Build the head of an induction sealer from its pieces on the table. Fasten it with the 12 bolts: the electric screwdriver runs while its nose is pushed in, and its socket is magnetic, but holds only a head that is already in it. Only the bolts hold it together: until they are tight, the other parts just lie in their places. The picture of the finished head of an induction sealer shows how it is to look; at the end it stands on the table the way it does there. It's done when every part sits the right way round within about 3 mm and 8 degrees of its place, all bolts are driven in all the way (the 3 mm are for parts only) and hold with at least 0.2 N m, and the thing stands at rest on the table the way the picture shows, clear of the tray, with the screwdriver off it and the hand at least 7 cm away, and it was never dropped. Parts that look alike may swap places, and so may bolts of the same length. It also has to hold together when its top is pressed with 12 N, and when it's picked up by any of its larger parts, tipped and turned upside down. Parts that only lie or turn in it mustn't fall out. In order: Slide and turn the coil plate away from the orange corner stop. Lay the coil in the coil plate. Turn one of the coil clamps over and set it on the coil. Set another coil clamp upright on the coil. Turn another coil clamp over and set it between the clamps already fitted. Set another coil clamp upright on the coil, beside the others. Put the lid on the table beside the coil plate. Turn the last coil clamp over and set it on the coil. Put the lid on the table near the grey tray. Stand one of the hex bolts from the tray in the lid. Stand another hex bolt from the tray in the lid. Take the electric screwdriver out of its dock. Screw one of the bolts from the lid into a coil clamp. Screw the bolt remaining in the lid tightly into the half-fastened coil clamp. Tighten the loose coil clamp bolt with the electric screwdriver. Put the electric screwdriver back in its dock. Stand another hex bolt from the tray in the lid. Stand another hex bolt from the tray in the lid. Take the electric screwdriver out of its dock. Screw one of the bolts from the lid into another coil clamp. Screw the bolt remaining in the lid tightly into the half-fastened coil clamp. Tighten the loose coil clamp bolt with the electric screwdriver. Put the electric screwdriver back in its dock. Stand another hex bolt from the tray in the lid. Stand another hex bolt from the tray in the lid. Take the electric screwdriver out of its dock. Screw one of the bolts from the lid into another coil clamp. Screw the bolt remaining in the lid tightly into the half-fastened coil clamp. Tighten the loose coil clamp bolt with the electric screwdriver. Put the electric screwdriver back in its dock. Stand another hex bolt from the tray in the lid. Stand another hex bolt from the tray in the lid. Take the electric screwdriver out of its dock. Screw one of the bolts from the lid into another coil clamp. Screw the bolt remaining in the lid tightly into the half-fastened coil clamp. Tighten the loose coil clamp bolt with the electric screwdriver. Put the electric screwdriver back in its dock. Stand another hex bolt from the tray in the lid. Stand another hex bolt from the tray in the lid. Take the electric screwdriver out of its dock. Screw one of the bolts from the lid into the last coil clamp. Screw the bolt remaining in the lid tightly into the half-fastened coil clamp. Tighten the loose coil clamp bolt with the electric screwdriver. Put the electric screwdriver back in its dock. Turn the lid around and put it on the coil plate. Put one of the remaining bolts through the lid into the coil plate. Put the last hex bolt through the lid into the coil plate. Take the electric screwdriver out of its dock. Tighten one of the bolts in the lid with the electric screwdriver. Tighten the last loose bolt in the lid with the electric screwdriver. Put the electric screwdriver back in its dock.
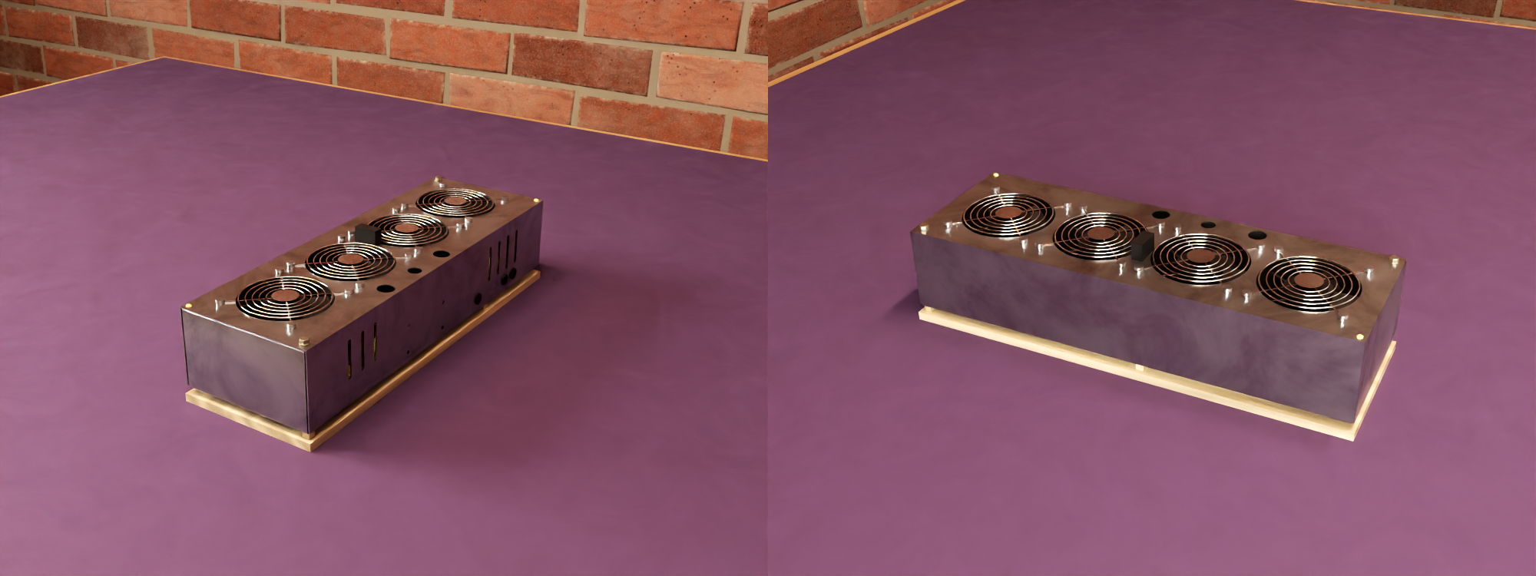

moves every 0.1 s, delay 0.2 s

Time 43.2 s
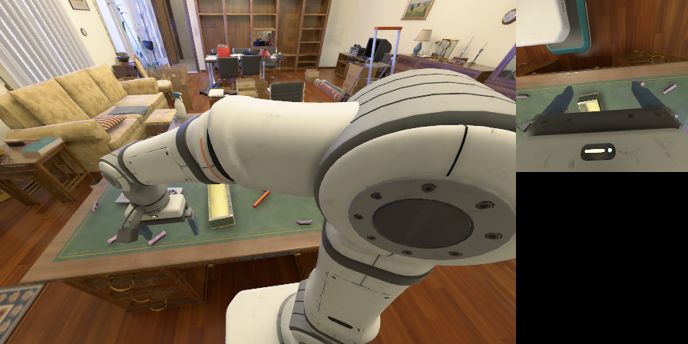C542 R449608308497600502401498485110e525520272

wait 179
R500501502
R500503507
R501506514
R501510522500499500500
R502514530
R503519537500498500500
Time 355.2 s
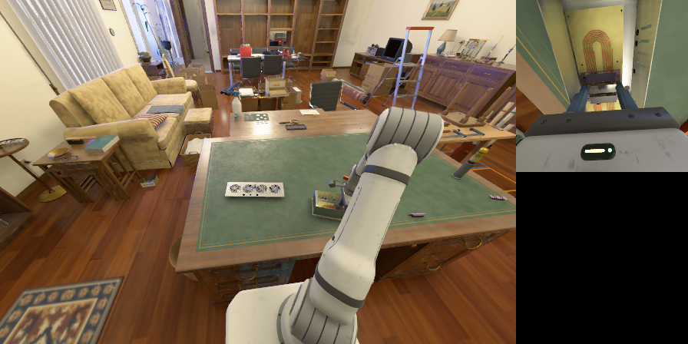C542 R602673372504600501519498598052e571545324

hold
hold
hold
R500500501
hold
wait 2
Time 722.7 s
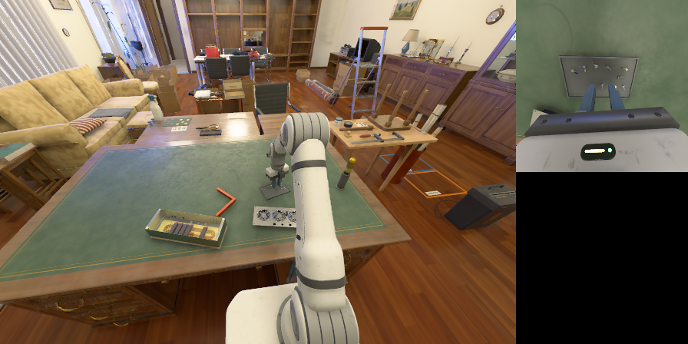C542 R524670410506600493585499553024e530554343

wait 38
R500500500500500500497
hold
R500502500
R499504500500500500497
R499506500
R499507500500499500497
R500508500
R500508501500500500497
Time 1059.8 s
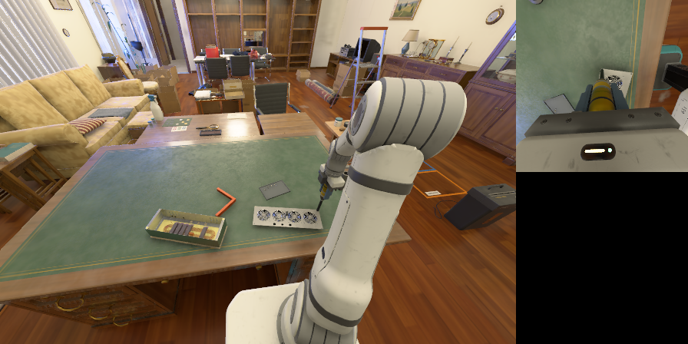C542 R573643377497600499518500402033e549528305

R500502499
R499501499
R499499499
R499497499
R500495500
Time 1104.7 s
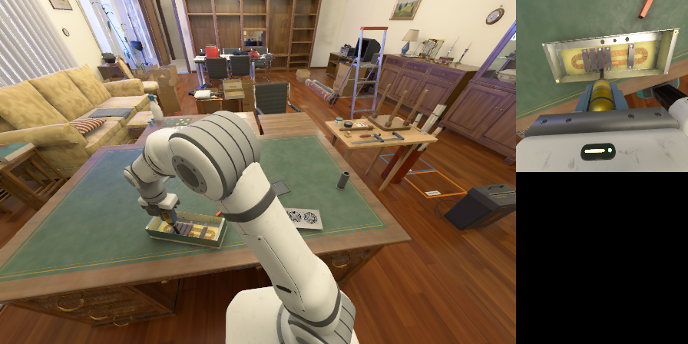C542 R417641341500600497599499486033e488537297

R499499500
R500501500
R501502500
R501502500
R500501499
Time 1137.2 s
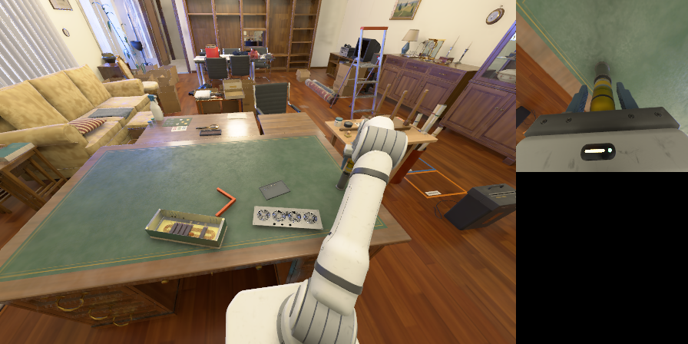C542 R621644416499600504406497533054e575561339

R500474499
R500474499
R497475499500499500500
R492476500500496500500
R483479500500492500500
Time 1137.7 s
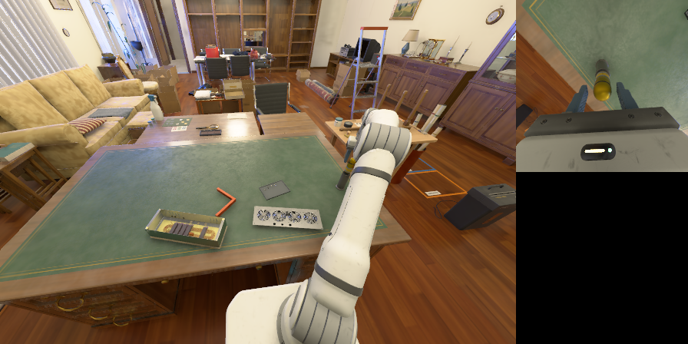C542 R621632416499600505406497533054e574558337

R473485499500487501500
R463490498500483501469
R455497498500480500500
R451503497500478500500
R450507497500477501500
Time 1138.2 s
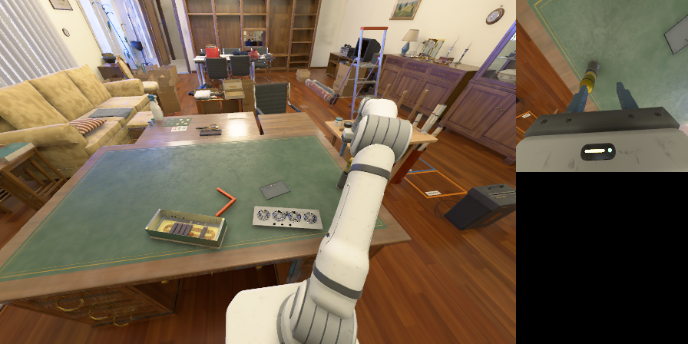C542 R607623416497600504401497511054e565549333

R451511497501477502500
R452515497501478501500
R452517497501478501500
R453518498501478501500
R454519498501479501500
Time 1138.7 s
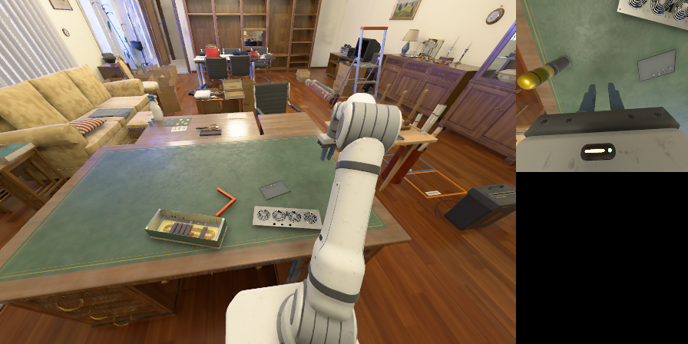C542 R580629416495600504405496469023e553543329

R454519498501479501500
R454519499501479501500
R455521499501479501500
R457523498501480501500
R457525496501480501500
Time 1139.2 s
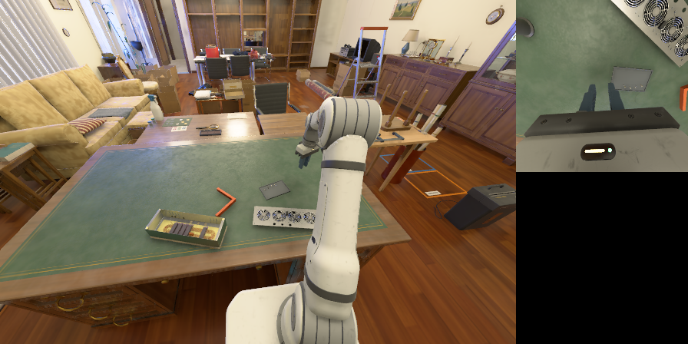C542 R555639416492600503425496434023e543542330

R458527497501480501500
R460528498501481501500
R462530498501482501500
R464532498502483501500
R467533497502484500500
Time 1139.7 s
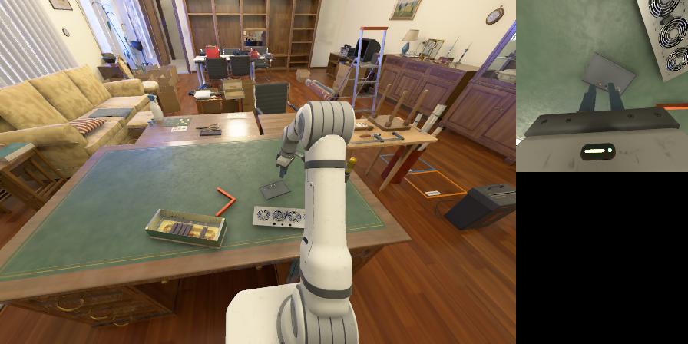C542 R533652415490600502451497413023e535545334

R471529496501487500500
R477523497501490501500
R485516498501493501500
R492510499500496500500
R496504499
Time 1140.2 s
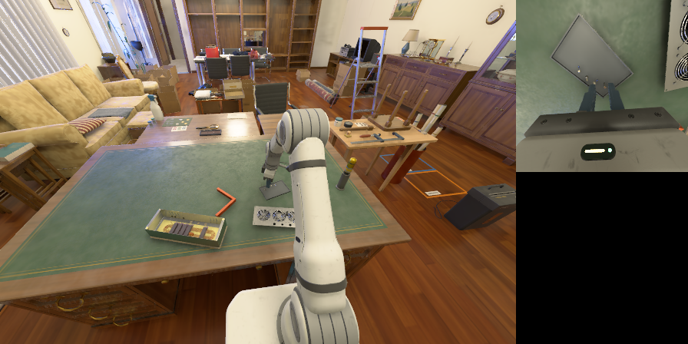C542 R516668414490599501476499403023e527551340

hold
hold
hold
hold
hold
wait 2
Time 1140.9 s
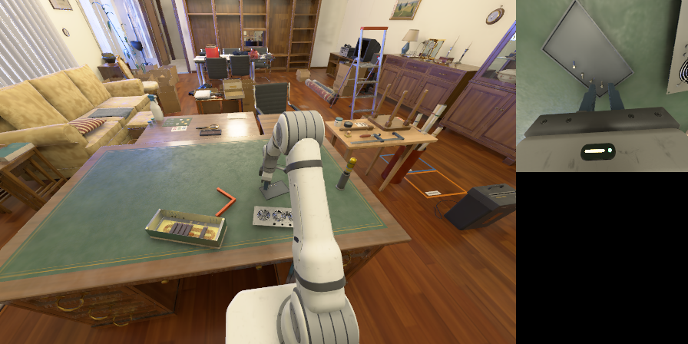C542 R514671414490599501480499402023e526552341

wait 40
R500500500500500500497
hold
R499502500
R498504501500500500497
R497505501
R498506500500500501497
R499507500
R500508500501501500496
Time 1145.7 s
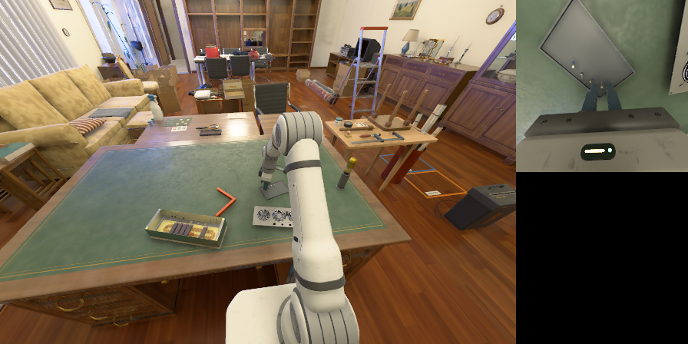C542 R513673414490599501480499402017e525553342

R500507501
R500505500500500500500
R500503500
hold
R500500499500500500497
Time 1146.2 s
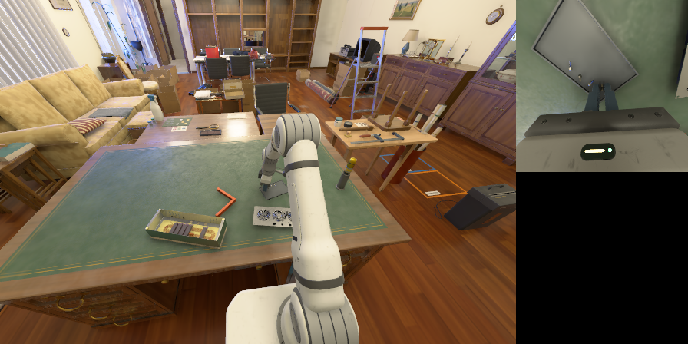C542 R512676414489599501479499402010e525555343

hold
R500500500
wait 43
R501499499
R502498498
R505496496
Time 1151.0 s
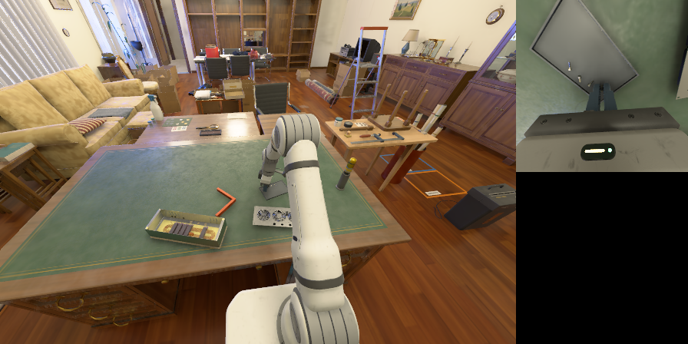C542 R512677414489599501479499402007e525555344

R508497494
R509499493
R508500493
R506501495
R503502498
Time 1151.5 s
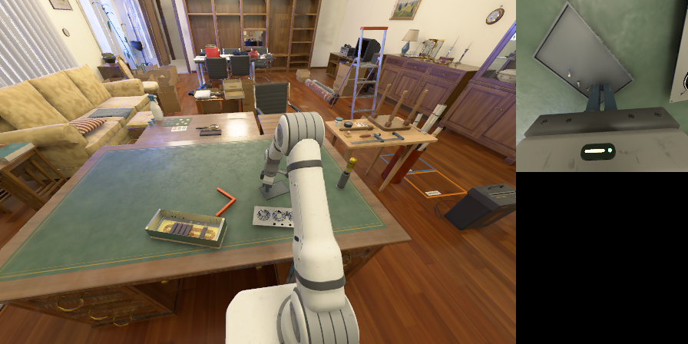C542 R515676412489599501479499402007e527553342

R501503500500500500504
hold
hold
hold
hold
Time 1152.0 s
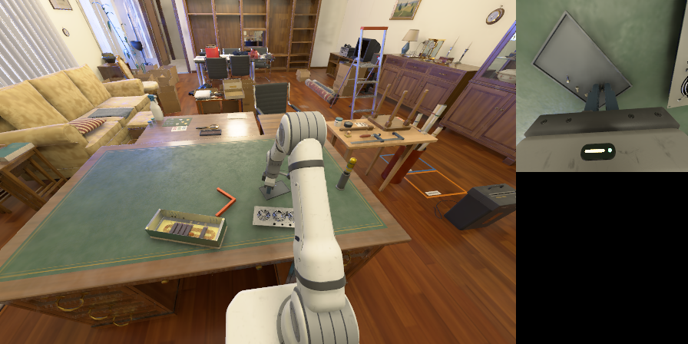C542 R517677411489599501479499402011e527553342

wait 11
R500498500
R500495500500502500500
R499492500500506500500
R499490500499510499500
R499489500498517499500
R499488500498523499512
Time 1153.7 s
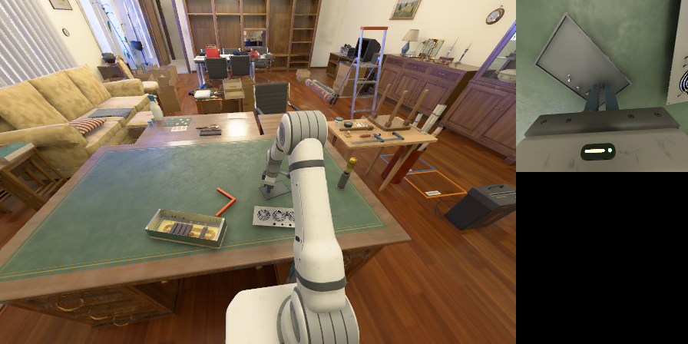C542 R517675411489599502475499403011e527552341

R499489500498527499500
R499491500498530499500
R499493501499531499500
R499494500499531499500
R499495499498531499500
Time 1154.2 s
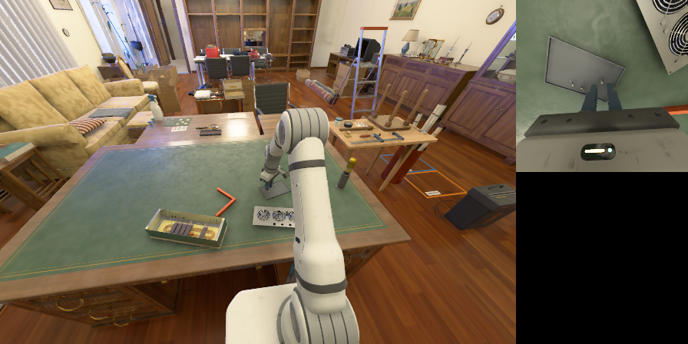C542 R518669410492600503432496427023e526549338

R499496500498531499500
R499497501499531499500
R499497500499531499500
R499497500499531499500
R499498500500531499500
